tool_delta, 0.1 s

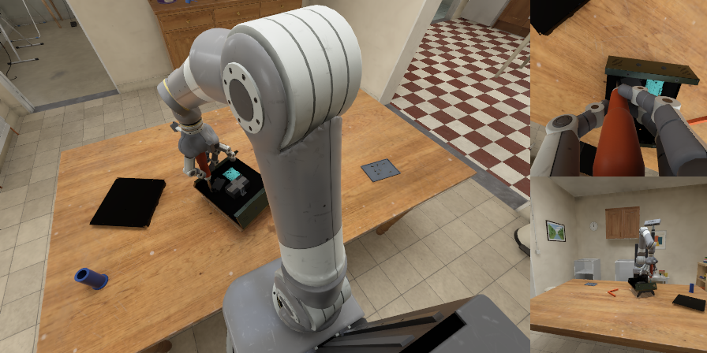R -195 562 471, 0 100 0, 60 0 80, 18, tips 0 -22 175, 30 7 177, 0 19 177, -30 94 176. Base. Camera 774, 0 79 62, 100 0 0

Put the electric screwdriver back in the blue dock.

R500502499500500472485t500524490i500488495m500475489r500500500 B500500500
